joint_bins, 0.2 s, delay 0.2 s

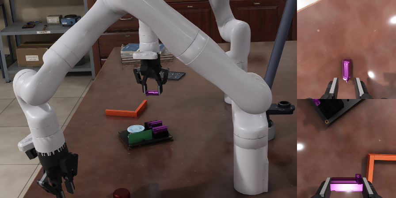R joints 34 23 16 121 -11 37 69, 383 -197 870, -1 0 -100, 98 -18 -1, 49. L joints -8 47 25 81 -26 65 -111, 551 483 846, -8 -15 -98, -47 -86 17, 28. Camera 175 1571 1524, 12 -92 -36, -99 -10 -7

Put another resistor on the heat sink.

140 134 118 114 134 134 136 118 128 128 128 128 128 128 128 85
